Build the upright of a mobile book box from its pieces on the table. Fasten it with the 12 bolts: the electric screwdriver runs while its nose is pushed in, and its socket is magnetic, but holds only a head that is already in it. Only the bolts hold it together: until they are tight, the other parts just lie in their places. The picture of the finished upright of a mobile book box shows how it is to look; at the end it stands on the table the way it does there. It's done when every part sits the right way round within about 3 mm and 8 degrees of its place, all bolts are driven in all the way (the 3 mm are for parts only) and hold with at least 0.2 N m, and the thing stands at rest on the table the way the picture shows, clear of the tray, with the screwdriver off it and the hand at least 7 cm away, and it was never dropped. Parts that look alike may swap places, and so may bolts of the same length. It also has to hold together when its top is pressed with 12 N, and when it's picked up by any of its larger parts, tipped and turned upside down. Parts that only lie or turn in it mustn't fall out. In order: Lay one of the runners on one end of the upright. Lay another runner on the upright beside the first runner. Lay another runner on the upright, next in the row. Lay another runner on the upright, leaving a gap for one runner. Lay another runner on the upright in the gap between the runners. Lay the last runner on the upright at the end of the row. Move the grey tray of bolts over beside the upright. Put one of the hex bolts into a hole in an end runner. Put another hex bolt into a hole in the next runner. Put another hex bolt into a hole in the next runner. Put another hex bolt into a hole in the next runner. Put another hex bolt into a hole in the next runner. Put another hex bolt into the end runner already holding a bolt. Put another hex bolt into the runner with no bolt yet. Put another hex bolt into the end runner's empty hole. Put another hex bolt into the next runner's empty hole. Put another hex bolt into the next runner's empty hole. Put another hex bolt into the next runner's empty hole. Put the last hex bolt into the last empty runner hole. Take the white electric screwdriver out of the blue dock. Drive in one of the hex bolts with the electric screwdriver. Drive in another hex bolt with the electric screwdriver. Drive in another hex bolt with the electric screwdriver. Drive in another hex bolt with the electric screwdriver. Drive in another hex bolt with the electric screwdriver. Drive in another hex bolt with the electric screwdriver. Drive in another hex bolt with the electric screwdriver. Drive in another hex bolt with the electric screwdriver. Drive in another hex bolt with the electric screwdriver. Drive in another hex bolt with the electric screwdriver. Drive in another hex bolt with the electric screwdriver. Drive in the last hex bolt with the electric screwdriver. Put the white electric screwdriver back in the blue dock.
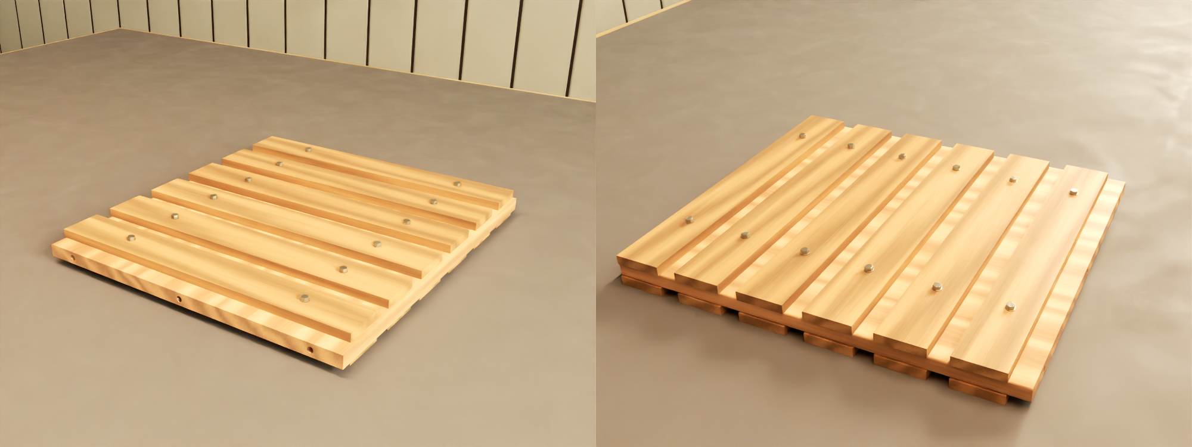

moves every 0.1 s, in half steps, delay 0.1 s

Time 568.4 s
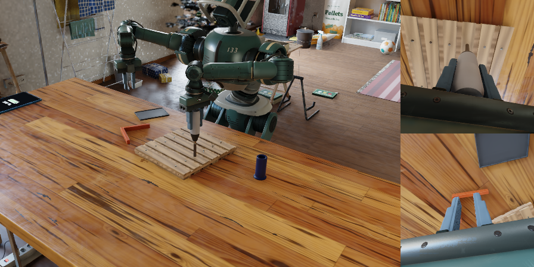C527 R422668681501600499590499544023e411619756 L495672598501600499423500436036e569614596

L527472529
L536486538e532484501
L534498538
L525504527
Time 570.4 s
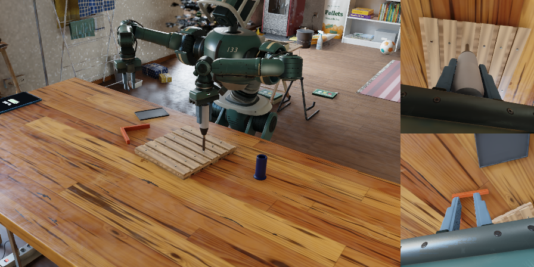C527 R422668682501600499590499544023e411619756 L504671608501600499423500436036e577612596

L500502498
L502502500
L502506500
L500508500
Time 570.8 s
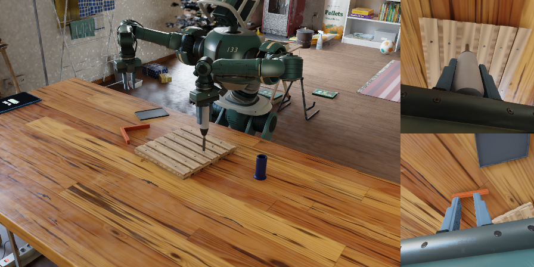C527 R422668682501600499590499544023e411619756 L504671608501600499423500436036e577612596

L500510498
hold
L500508498
hold
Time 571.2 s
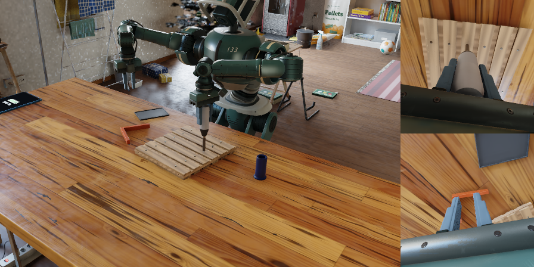C527 R422668682501600499590499544023e411619756 L504672607501600499423500436036e577613596

hold
hold
hold
hold
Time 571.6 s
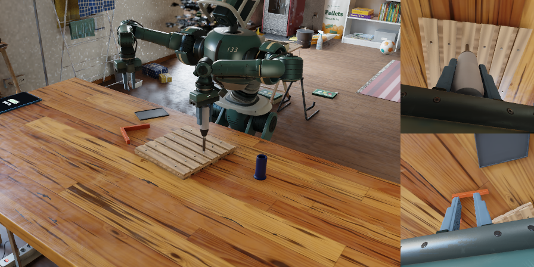C527 R422668682501600499590499544023e411619756 L504672607501600499423500436036e577613596

hold
L502508500
hold
hold
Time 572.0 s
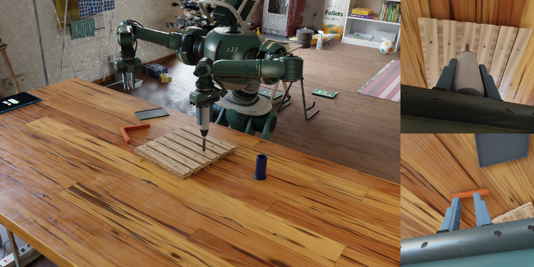C527 R422668682501600499590499544023e411619756 L504672608501600499423500436036e577613596

L500508498
hold
L500508500
hold
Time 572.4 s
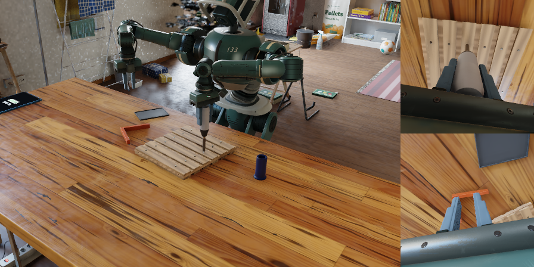C527 R422668682501600499590499544023e411619756 L504673607501600499423500436036e577613596

L500508500
L502508498
hold
hold
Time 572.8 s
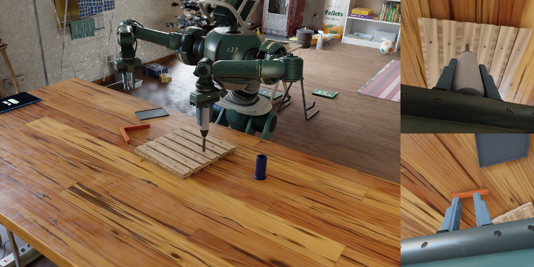C527 R422668682501600499590499544023e411619756 L504673607501600499423500436036e577613596

L500508498
hold
L500510498
hold
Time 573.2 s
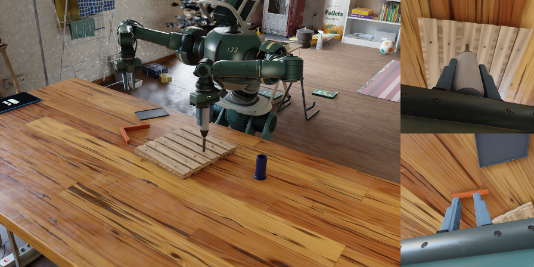C527 R422668682501600499590499544023e411619756 L504673607501600499423500436036e577613596

hold
hold
hold
L500510500
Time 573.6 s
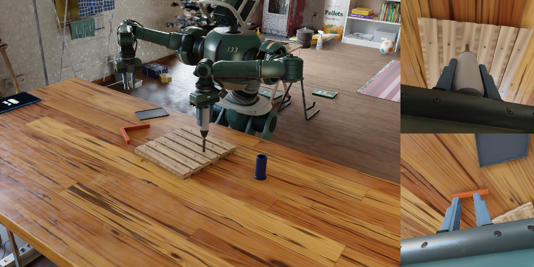C527 R422668682501600499590499544023e411619756 L504673607501600499423500436036e577613596

hold
hold
hold
hold
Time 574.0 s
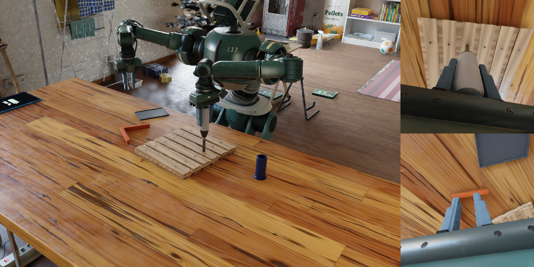C527 R422668682501600499590499544023e411619756 L504673608501600499423500436036e577613596

hold
hold
hold
hold
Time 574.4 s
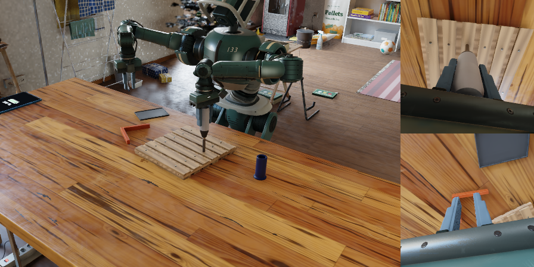C527 R422668682501600499590499544023e411619756 L504673608501600499423500436036e577613596

hold
hold
hold
hold
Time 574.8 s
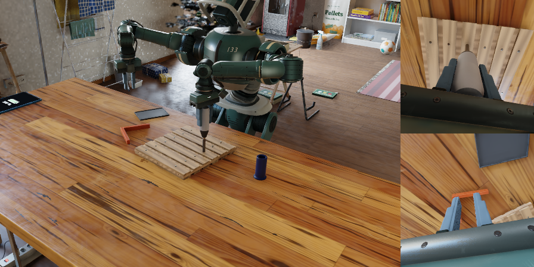C527 R422668682501600499590499544023e411619756 L504673607501600499424500435036e577613596

hold
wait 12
L500506500
L500494500
L500480500
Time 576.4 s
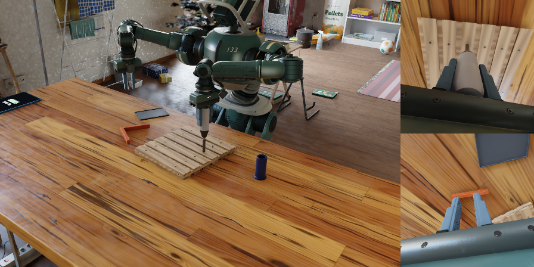C527 R422668682501600499590499544023e411619756 L504673607501600499423500436036e577613596

L510476510
L523470523
L533480535
L536494540e528490505
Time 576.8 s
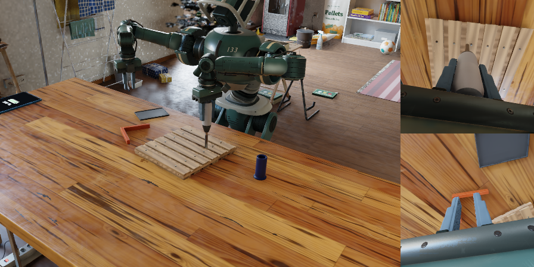C527 R422668682501600499590499544023e411619756 L507668611501600498423499436036e580612596

L531504531
L519506519
L510506508
L504506504
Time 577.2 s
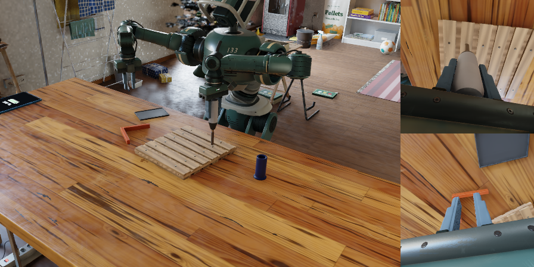C527 R422668681501600499590499544023e411620756 L513669617501600499423500436036e584611597

L502506502
L500506500
hold
L498500498
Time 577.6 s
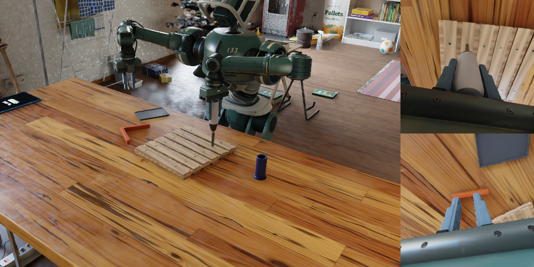C527 R422668681501600499590499544023e411619756 L513671617501600499423500436036e585611597

L500500496
L504500498
L506502502
L504502504
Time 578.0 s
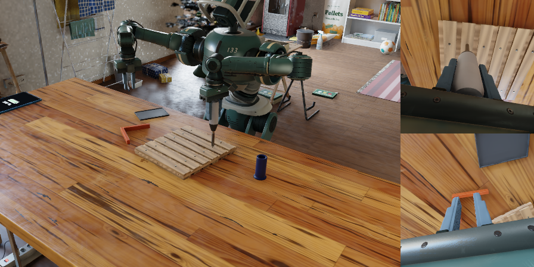C527 R422668681501600499590499544023e411620756 L514671617500600499423500436036e585612597

L500502504
L498502502
L496502500
L496502500
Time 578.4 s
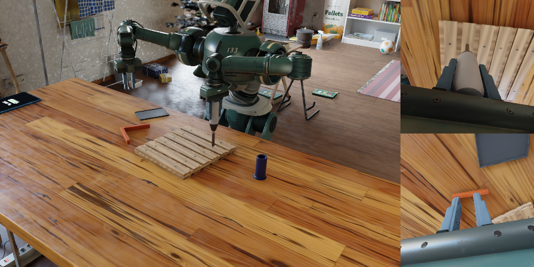C527 R422668682501600499590499544023e411620756 L514671617501600498423500436036e585611597

hold
L500502500
L500504498
L500508498
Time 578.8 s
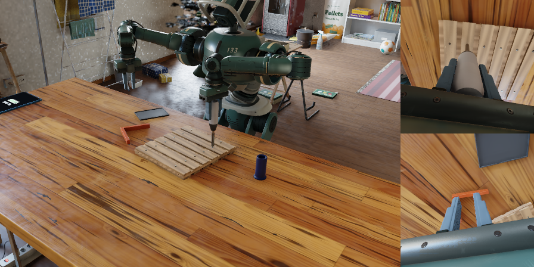C527 R422668682501600499590499544023e411620756 L513671617501600499423500436036e584611596

L500512500
L500512500
L500510500
L500510498
